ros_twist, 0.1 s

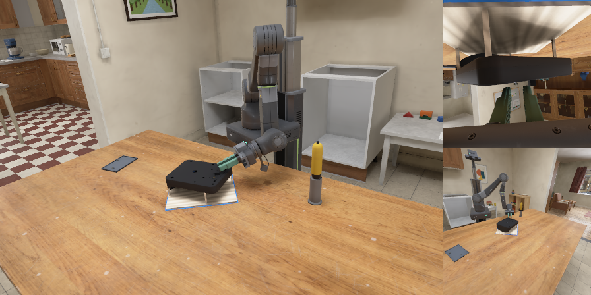R 451 303 104, 89 -32 -32, 33 94 0, 17. Base. Camera 958 1207 630, -45 -80 -40, -85 52 -8

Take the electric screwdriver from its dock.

twist: {linear: {x: -0.002, y: 0.007, z: 0.046}, angular: {x: 0.16, y: -0.06, z: -0.17}}
gripper: {position: 0.017}
cmd_vel: {linear: {x: 0.000, y: 0.000}, angular: {z: 0.00}}
